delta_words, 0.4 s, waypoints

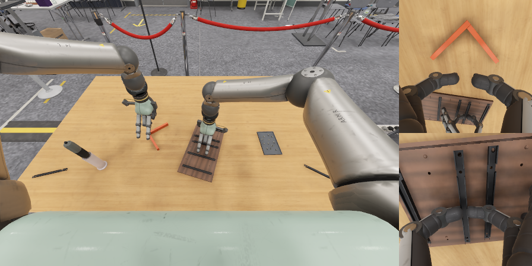R 42 635 403, -2 100 -4, -29 -5 -95, 3, tips 0 -12 129, 23 91 138, 0 9 130, -23 91 138. L -235 517 430, 0 100 0, 17 0 98, 16, tips 0 17 129, 23 -102 129, 0 -16 130, -23 -102 129. Base. Head 0 55. Camera 649, 0 82 57, 100 0 0

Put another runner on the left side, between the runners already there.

R down 3 tipaway 0 close 3t500502499i500500500m500498499r500500500 L right 0 tipaway 0 close 1t500500500i500500500m500500500r500501500 B500501500
